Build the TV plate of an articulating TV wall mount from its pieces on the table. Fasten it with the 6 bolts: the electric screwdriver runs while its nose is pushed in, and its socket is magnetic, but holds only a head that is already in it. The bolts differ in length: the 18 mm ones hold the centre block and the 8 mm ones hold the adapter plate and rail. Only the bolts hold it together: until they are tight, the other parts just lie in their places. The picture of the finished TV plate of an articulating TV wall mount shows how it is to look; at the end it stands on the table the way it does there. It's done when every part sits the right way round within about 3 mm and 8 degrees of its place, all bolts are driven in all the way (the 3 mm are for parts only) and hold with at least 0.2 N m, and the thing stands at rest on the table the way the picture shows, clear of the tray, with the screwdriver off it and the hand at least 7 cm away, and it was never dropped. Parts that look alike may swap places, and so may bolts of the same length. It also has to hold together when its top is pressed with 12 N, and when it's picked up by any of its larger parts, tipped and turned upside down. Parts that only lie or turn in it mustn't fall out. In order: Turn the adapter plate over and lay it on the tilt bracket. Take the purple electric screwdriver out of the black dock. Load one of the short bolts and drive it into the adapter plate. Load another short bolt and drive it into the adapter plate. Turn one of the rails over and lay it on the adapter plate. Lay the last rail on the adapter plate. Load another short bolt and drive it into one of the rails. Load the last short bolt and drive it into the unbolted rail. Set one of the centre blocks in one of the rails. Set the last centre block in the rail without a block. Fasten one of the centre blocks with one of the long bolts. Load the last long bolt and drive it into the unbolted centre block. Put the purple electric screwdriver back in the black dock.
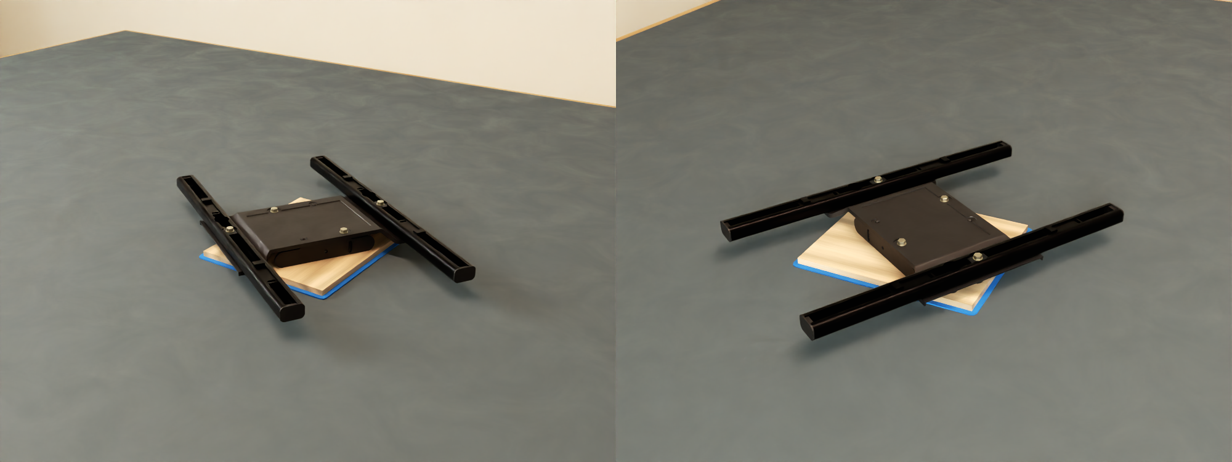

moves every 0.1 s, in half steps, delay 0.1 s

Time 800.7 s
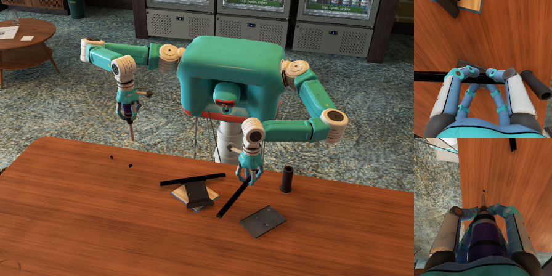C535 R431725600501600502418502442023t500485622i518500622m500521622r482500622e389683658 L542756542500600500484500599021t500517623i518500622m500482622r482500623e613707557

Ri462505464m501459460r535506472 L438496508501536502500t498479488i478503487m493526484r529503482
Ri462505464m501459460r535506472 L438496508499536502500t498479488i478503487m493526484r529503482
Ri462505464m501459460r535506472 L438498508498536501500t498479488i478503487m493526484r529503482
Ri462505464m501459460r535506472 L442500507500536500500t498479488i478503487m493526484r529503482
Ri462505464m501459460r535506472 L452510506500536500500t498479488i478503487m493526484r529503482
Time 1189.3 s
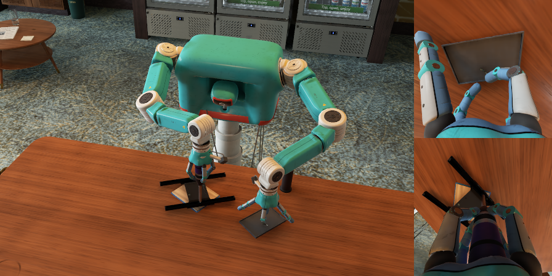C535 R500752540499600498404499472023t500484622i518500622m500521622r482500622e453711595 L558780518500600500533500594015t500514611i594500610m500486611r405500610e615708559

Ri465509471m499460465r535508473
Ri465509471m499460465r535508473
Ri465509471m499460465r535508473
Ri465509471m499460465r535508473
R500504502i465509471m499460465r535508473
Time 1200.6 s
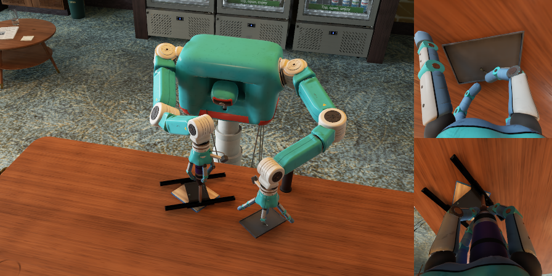C535 R500751540500600498406499466024t500484622i518500622m500521622r482500622e465725599 L558779518500600500533500594015t500514611i594500610m500486611r405500610e615707559

Ri464509469r535508474
Ri464509469r535508474
Ri464509469r535508474
Ri464509469r535508474
Ri464509469r535508474
Ri464509469r535508474
Ri464509469r535508474
Ri464509469r535508474
Ri464509469r535508474
Ri464509469r535508474
Ri464509469r535508474
Ri464509469r535508474
Ri464509469r535508474
Ri464509469r535508474
Ri464509469r535508474
Ri464509469r535508474
Ri464509469r535508474
Ri464509469r535508474
Ri464509469r535508474
Ri464509469r535508474
Ri464509469r535508474
Ri464509469r535508474
Ri464509469r535508474
Ri464509469r535508474
Ri464509469r535508474
Ri464509469r535508474
Ri464509469r535508474
Ri464509469r535508474
Ri464509469r535508474
Ri464509469r535508474
Ri464509468r535508474
Ri464509468r535508474
Ri464509468r535508474
Ri464509468r535508474
Ri463509468r535508474
Ri463509468r535508474
Ri463509468r535508474
Ri463509468r535508474
Ri463509468r535508474
Ri463509468r535508474
Ri463509468r535508474
Ri463509468r535508474
Ri463509468r535508474
Ri463509468r535508474
Ri463509468r535508474
Ri463509468r535508474
Ri463509468r534508474
Ri463509468r534508474
Ri463509468r534508474
Ri463509468r534508474
Ri463509468r534508474
Ri463509468r534508474
Ri463509468r534508474
Ri463509468r534508474
Ri463509468r534508474
Ri463509468r534508474
Ri463509468r534508474
Ri463509468r534508474
Ri463509468r534508474
Ri463509468r534508474
Ri463509468r534508475
Ri463509468r534508475
Ri463509468r534508475
Ri463509468r534508475
Ri463509468r534508475
Ri463509468r534508475
Ri463509468r534508475
Ri463509468r534508475
Ri463509468r534508475
Ri463509468r534508475
Ri463509468r534508475
Ri463509468r534508475
Ri463509468r534508475
Ri463509467r534508474
Ri463509467r534508474
Ri463509467r534508475
Ri463509467r534508475
Ri463509467r534508475
Ri463509467r534508475
Ri463509467r534508475
Ri463509467r534508475
Ri463509467r534508475
Ri463509467r534508475
Ri463509467r534508475
Ri463509467r534508475
Ri463509467r534508475
Ri463509467r534508475
Ri463509467r534508475
Ri463509467r534508475
Ri463509467r534508475
Ri463509467r534508475
Ri463509467r534508475
Ri463509467r534508475
Ri463509467r534508475
Ri463509467r534508475
Ri463509467r534508475
Ri463509467r534508475
Ri463509467r534508475
Ri463509467r534508475
Ri463509467r534508475
Ri463509467r534508475
Ri463509467r534508475
Ri463509467r534508475
Ri463509467r534508475
Ri463509467r534508475
Ri463509467r534508475
Ri463509467r534508475
Ri463509467r534508475
Ri463509467r534508475
Ri463509467r534508475
Ri463509467r534508475
Ri463509467r534508475
Ri463509467r534508475
Ri463509467r534508475
Ri463509467r534508475
Ri463509467r534508475
Ri463509467r534508475
Ri463509466r534508475
Ri463509466r534508475
Ri463509466r534508475
Ri463509466r534508475
Ri463509466r534508475
Ri463509466r534508475
Ri463509466r534508475
Ri463509466r534508475
Ri463509466r534508475
Ri463509466r534508475
Ri463509466r534508475
Ri463509466r534508475
Ri463509466r534508475
Ri463509466r534508475
Ri463509466r534508475
Ri463509466r534508475
Ri463509466r534508475
Ri463509466r534508475
Ri463509466r534508475
Ri463509466r534508475
Ri463509466r534508475
Ri463509466r534508475
Ri463509466r534508475
Ri463509466r534508475
Ri463509466r534508475
Ri463509466r534508475
Ri463509466r534508475
Ri463509466r534508475
Ri463509466r534508475
Ri463509466r534508475
Ri463509466r534508475
Ri463509466r534508475
Ri463509466r534508475
Ri463509466r534508475
Ri463509466r534508475
Ri463509466r534508475
Ri463509466r534508475
Ri463509466r534508475
Ri463508466r534508475
Ri463508466r534508475
Ri463508466r534508475
Ri463508466r534508476
Ri463508466r534508476
Ri463508466r534508476
Ri463508466r534508476
Ri463508466r534508476
Ri463508466r534508476
Ri463508466r534508476
Ri463508466r534508476
Ri463508466r534508476
Ri463508465r534508475
Ri463508465r534508475
Ri463508466r534508476
Ri463508466r534508476
Ri463508465r534508475
Ri463508465r534508475
Ri463508465r534508475
Ri463508465r534508475
Ri463508465r534508475
Ri463508465r534508475
Ri463508465r534508475
Ri463508465r534508475
Ri463508465r534508475
Ri463508465r534508476
Ri462508465r534508476
Ri462508465r534508476
Ri462508465r534508476
Ri462508465r534508476
Ri462508465r534508476
Ri462508465r534508476
Ri462508465r534508476
Ri462508465r534508476
Ri462508465r534508476
Ri462508465r534508476
Ri462508465r534508476
Ri462508465r534508476
Ri462508465r534508476
Ri462508465r534508476
Ri462508465r534508476
Ri462508465r534508476
Ri462508465r534508476
Ri462508465r534508476
Ri462508465r534508476
Ri462508465r534508476
Ri462508465r534508476
Ri462508465r534508476
Ri462508465r534508476
Ri462508465r534508476
Ri462508465r534508476
Ri462508465r534508476
Ri462508465r534508476
Ri462508465r534508476
Ri462508465r534508476
Ri462508465r534508476
Ri462508465r534508476
Ri462508465r534508476
Ri462508465r534508476
Ri462508465r534508476
Ri462508465r534508476
Ri462508465r534508476
Ri462508465r534508476
Ri462508465r534508476
Ri462508465r534508476
Ri462508465r534508476
Ri462508465r534508476
Ri462508465r534508476
Ri462508465r534508476
Ri462508465r534508476
Ri462508465r534508476
Ri462508465r533508476
Ri462508464r533508476
Ri462508464r533508476
Ri462508464r534508476
Ri462508464r533508476
Ri462508464r533508476
Ri462508464r533508476
Ri462508464r533508476
Ri462508464r533508476
Ri462508464r533508476
Ri462508464r533508476
Ri462508464r533508476
Ri462508464r533508476
Ri462508464r533508476
Ri462508464r533508476
Ri462508464r533508476
Ri462508464r533508476
Ri462508464r533508476
Ri462508464r533508476
Ri462508464r533508476
Ri462508464r533508476
Ri462508464r533508476
Ri462508464r533508476
Ri462508464r533508476
Ri462508464r533508476
Ri462508464r533508476
Ri462508464r533508476
Ri462508464r533508476
Ri462508464r533508476
Ri462508464r533508476
Ri462508464r533508476
Ri462508464r533508476
Ri462508464r533508476
Ri462508464r533508476
Ri462508464r533508476
Ri462508464r533508476
Ri462508464r533508476
Ri462508464r533508476
Ri462508464r533508476
Ri462508464r533508476
Ri462508464r533508476
Ri462508464r533508476
Ri462508464r533508476
Ri462508464r533508476
Ri462508464r533508476
Ri462508464r533508476
Ri462508464r533508476
Ri462508464r533508476
Ri462508464r533508476
Ri462508464r533508476
Ri462508464r533508476
Ri462508464r533508476
Ri462508464r533508476
Ri462508464r533508476
Ri462508464r533508476
Ri462508464r533508476
Ri462508464r533508476
Ri462508464r533508476
Ri462508464r533508476
Ri462508464r533508477
Ri462508464r533508477
Ri462508464r533508477
Ri462508464r533508477
Ri462508464r533508477
Ri462508464r533508477
Ri462508464r533508477
Ri462508464r533508477
Ri462508464r533508477
Ri462508464r533508477
Ri462508464r533508477
Ri462508464r533508477
Ri462508464r533508477
Ri462508464r533508477
Ri462508464r533508477
Ri462508464r533508477
Ri462508464r533508477
Ri462508464r533508477
Ri462508464r533508477
Ri462508464r533508477
Ri462508464r533508477
Ri462508464r533508477
Ri462508464r533508477
Ri462508464r533508477
Ri462508464r533508477
Ri462508464r533508477
Ri462508464r533508477
Ri462508464r533508477
Ri462508464r533508477
Ri462508464r533508477
Ri462508464r533508477
Ri462508464r533508477
Ri462508464r533508477
Ri462508464r533508477
Ri462508464r533508477
Ri462508464r533508477
Ri462508464r533508477
Ri462508464r533508477
Ri462508464r533508477
Ri462508463r533508476
Ri462507463r533508476
Ri462507464r533508477
Ri462507464r533508477
Ri462507464r533508477
Ri462507463r533508476
Ri462507463r533508476
Ri462507464r533508477
Ri462507464r533508477
Ri462507463r533508476
Ri462507463r533508476
Ri462507463r533508476
Ri462507464r533508477
Ri462507464r533508477
Ri462507463r533508476
Ri462507463r533508476
Ri462507463r533508476
Ri462507463r533508477
Ri462507463r533508477
Ri462507463r533508477
Ri462507463r533508476
Ri462507463r533508477
Ri462507463r533508477
Ri462507463r533508477
Ri462507463r533508477
Ri462507463r533508477
Ri462507463r533508477
Ri462507463r533508477
Ri462507463r533508477
Ri462507463r533508477
Ri462507463r533508477
Ri462507463r533508477
Ri462507463r533508477
Ri462507463r533508477
Ri462507463r533508477
Ri462507463r533508477
Ri462507463r533508477
Ri462507463r533508477
Ri462507463r533508477
Ri462507463r533508477
Ri462507463r533508477
Ri462507463r533508477
Ri462507463r533508477
Ri462507463r533508477
Ri462507463r533508477
Ri462507463r533508477
Ri462507463r533508477
Ri462507463r533508477
Ri462507463r533508477
Ri462507463r533508477
Ri462507463r533508477
Ri462507463r533508477
Ri462507463r533508477
Ri462507463r533508477
Ri462507463r533508477
Ri462507463r533508477
Ri462507463r533508477
Ri462507463r533508477
Ri462507463r533508477
Ri462507463r533508477
Ri462507463r533508477
Ri462507463r533508477
Ri462507463r533508477
Ri462507463r533508477
R500494502498496500500i462507463r533508477e493494498
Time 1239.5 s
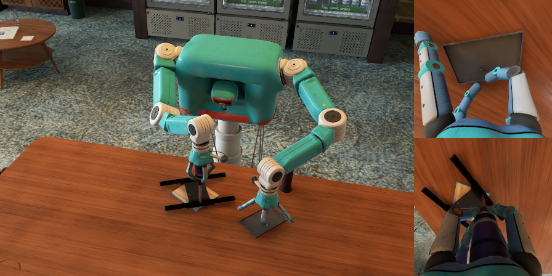C535 R500751540500600498406499466024t500484622i518500622m500521622r482500622e465725599 L558779518500600500533500594015t500514611i594500610m500486611r405500610e615707559

R500494500498488500500i462507463r533508477e484488496
R498496500500482500500i462507463r533508477e482484494
R498496500500480500500i462507463r533508477e482484494
R500494500500484500500i462507463r533508477
R500494502500492500500i462507463r533508477e493492496
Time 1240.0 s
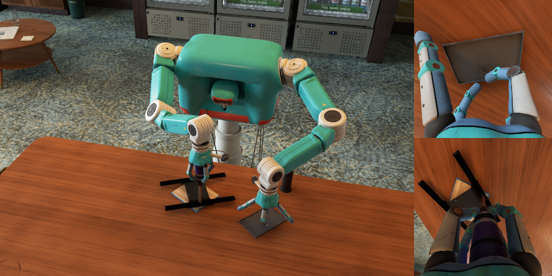C535 R500751540500600497411499454024t500484622i518500622m500521622r482500622e461722598 L558779518500600500533500594015t500514611i594500610m500486611r405500610e615707559

Ri462507463r533508477
Ri462507463r533508477
R500494502i462507463r533508477
Ri462507463r533508477
Ri462507463r533508477
Ri462507463r533508477
Ri462507463r533508477
Ri462507463r533508477
Ri462507463r533508477
Ri462507463r533508477
Ri462507463r533508477
Ri462507463r533508477
Ri462507463r533508477
Ri462507463r533508477
Ri462507463r533508477
Ri462507463r533508477
Ri462507463r533508477
Ri462507463r533508477
Ri462507463r533508477
Ri462507463r533508477
Ri462507463r533508477
Ri462507463r533508477
Ri462507463r533508477
Ri462507463r533508477
Ri462507463r533508477
Ri462507462r533508477
Ri462507462r533508477
Ri462507462r533508477
Ri462507463r533508477
Ri462507463r533508477
Ri462507462r533508477
Ri462507462r533508477
Ri462507462r533508477
Ri462507462r533508477
Ri462507462r533508477
Ri462507462r533508477
Ri462507462r533508477
Ri462507462r533508477
Ri462507462r533508477
Ri462507462r533508477
Ri462507462r533508477
Ri462507462r533508477
Ri462507462r533508477
Ri462507462r533508477
Ri462507462r533508477
Ri462507462r533508477
Ri462507462r533508477
Ri462507462r533508477
Ri462507462r533508477
Ri462507462r533508477
Ri462507462r533508477
Ri462507462r533508477
Ri462507462r533508477
Ri462507462r533508477
Ri462507462r533508477
Ri462507462r533508477
Ri462507462r533508477
R503496503i462507462r533508477e495494497
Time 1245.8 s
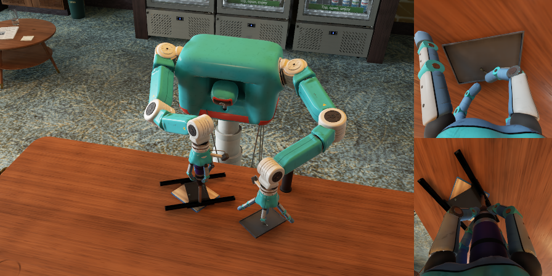C535 R500751540500600498412499452024t500484622i518500622m500521622r482500622e460721597 L558779518500600500533500594015t500514611i594500610m500486611r405500610e615707559

Ri462507462r533508477
Ri462507462r533508477
Ri462507462r533508477
Ri462507462r533508477
Ri462507462r533508477
Ri462507462r533508477
Ri462507462r533508477
R500494502i462507462r533508477
Ri462507462r533508477
Ri462507462r533508477
Ri462507462r533508477
Ri462507462r533508477
Ri462507462r533508477
Ri462507462r533508477
Ri462507462r533508477
Ri462507462r533508477
Ri462507462r533508477
Ri462507462r533508477
Ri462507462r533508477
Ri462507462m500460466r533508477
Ri462507462r533508477
Ri462507462r533508477
Ri462507462r533508477
Ri462507462r533508477
Ri462507462r533508477
Ri462507462r533508477
Ri462507462r533508477
Ri462507462r533508477
Ri462507462r533508477
Ri462507462r533508477
Ri462507462r533508477
Ri462507462r533508477
Ri462507462r533508477
Ri462507462r533508477
Ri462507462r533508477
Ri462507462r533508477
Ri462507462r533508477
Ri462507462r533508477
Ri462507462r533508477
Ri462507462r533508477
Ri462507462r533508477
Ri462507462r533508477
Ri462507462r533508477
Ri462507462r533508477
Ri462507462r533508477
Ri462507462r533508477
Ri462507462r533508477
Ri462507462r533508477
Ri462507462r533508477
Ri462507462r533508477
Ri462507462r533508477
Ri462507462r533508477
Ri462507462r533508477
Ri462507462r533508477
Ri462507462r533508477
Ri462507462r533508477
Ri462507462r533508477
Ri462507462r533508477
Ri462507462r533508477
Ri462507462r533508477
Ri462507462r533508477
Ri462507462r533508477
Ri462507462r533508477
Ri462507462r533508477
Ri462507462r533508477
Ri462507462r533508477
Ri462507462r533508477
Ri462507462r533508477
Ri462507462r533508477
Ri462507462r533508477
Ri462507462r533508477
Ri462507462r533508477
Ri462507462r533508478
Ri462507462r533508478
R500496502i462507462r533508477
R500498502i462507462r533508477e493492498
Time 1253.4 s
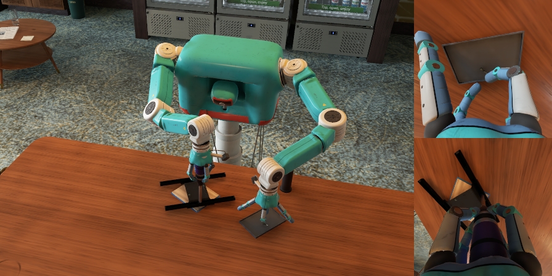C535 R501751540500600498412499452024t500484622i518500622m500521622r482500622e459720597 L558779518500600500533500594015t500514611i594500610m500486611r405500610e615707559

Ri462507462r533508477
R499496502i462507462r533508477e491492498
R500498502i462507462r533508477
R499498502i462507462r533508477e491492498
Ri462507462r533508477
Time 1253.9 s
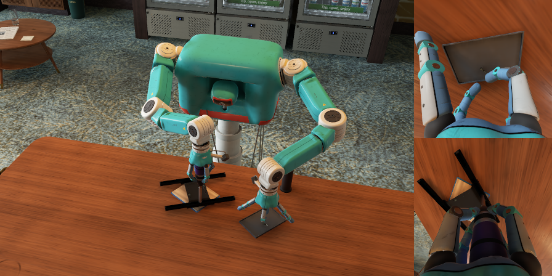C535 R500752540500600498412499452024t500484622i518500622m500521622r482500622e458719597 L558779518500600500533500594015t500514611i594500610m500486611r405500610e615707559

R499500502i462507462r533508477e493494498
R500496502i462507462r533508477e502502500
Ri462507462r533508477
Ri462507462r533508477
Ri462507462r533508477
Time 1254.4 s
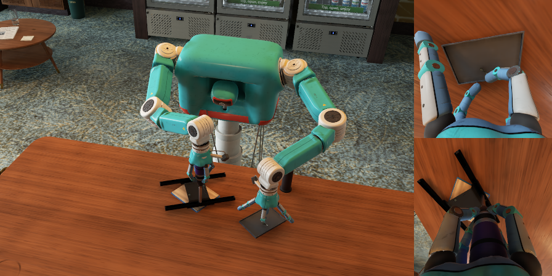C535 R500752540501600498412499452024t500484622i518500622m500521622r482500622e457718597 L558780518500600500533500594015t500514611i594500610m500486611r405500610e615707559

Ri462507462r533508477
Ri462507462r533508477
Ri462507462r533508477
Ri462507462r533508477
Ri462507462r533508477
Ri462507462r533508477
Ri462507462r533508477
Ri462507462r533508477
Ri462507462r533508477
Ri462507462r533508477
Ri462507462r533508477
Ri462507462r533508477
Ri462507462r533508477
Ri462507462r533508477
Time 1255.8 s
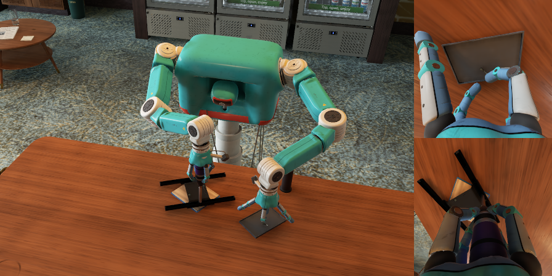C535 R500752540501600498412499452024t500484622i518500622m500521622r482500622e457718597 L558779518500600500533500594015t500514611i594500610m500486611r405500610e615707559

Ri462507462r533508477
Ri462507462r533508477
Ri462507462r533508477
Ri462507462r533508477
Ri462507462r533508477
Ri462507462r533508477
Ri462506462r533508477
Ri462506462r533508477
Ri462506462r533508477
Rt500522486i462506462r533508477
Ri462506462r533508477
Ri462506462r533508477
Ri462506462r533508477
Ri462506462r533508477
Ri462506462r533508477
Ri462506462r533508477
Ri462506462r533508477
Ri462506462r533508477
Ri462506462r533508477
Ri462506462r533508477
Ri462506462r533508477
Ri462506462r533508477
Ri462506462r533508477
Ri462506462r533508477
Ri462506462r533508477
Ri462506462r533508477
Ri462506462r533508477
Ri462506462r533508477
Ri462506462r533508477
Ri462506462r533508477
Ri462506462r533508477
Ri462506462r533508477
Ri462506462r533508477
Ri462506462r533508477
Ri462506462r533508477
Ri462506462r533508477
Ri462506462r533508477
Ri462506462r533508477
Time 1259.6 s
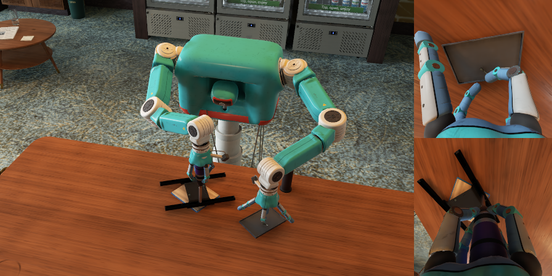C535 R500752540500600498412499452024t500484622i518500622m500521622r482500622e457718597 L558779518500600500533500594015t500514611i594500610m500486611r405500610e615707559

Ri462506462r533508477
Ri462506462r533508477
Ri462506462r533508477
Ri462506462r533508477
Ri462506462r533508477
Ri462506462r533508477
Ri462506462r533508477
Ri462506462r533508477
Ri462506462r533508477
Ri462506462r533508477
Ri462506462r533508477
Ri462506462r533508477
Ri462506462r533508477
Ri462506462r533508477
Ri462506462r533508477
Ri462506462r533508477
Ri462506462r533508477
Ri462506462r533508477
Ri462506462r533508477
Ri462506462r533508477
Ri462506462r533508477
Ri462506462r533508477
Ri462506462r533508477
Ri462506462r533508477
Ri462506462r533508477
Ri462506462r533508477
Ri462506462r533508477
Ri462506462r533508477
Ri462506462r533508477
Ri462506462r533508477
Ri462506462r533508477
Ri462506462r533508477
Ri462506462r533508477
Ri462506462r533508477
Ri462506462r533508477
Ri462506462r533508477
Ri462506462r533508477
Ri462506462r533508477
Ri462506462r533508477
Ri462506462r533508477
Ri462506462r533508477
Ri462506462r533508477
Ri462506462r533508477
Ri462506462r533508477
Ri462506462r533508477
Ri462507462r533508477
Ri462507462r533508477
Ri462507462r533508477
Ri462507462r533508477
Ri462507462r533508477
Ri462507462r533508477
Ri462507462r533508477
Ri462507462r533508477
Ri462507462r533508477
Ri462507462r533508477
Ri462507462r533508477
Ri462507462r533508477
Ri462507462r533508477
Ri462507462r533508477
Ri462507462r533508477
Ri462507462r533508477
Ri462507462r533508477
Ri462507462r533508477
Ri462507462r533508477
Ri462507462r533508477
Ri462507462r533508477
Ri462507462r533508477
Ri462507462r533508477
Ri462507462r533508477
Ri462507462r533508477
R499496502500498500500i462507462r533508477
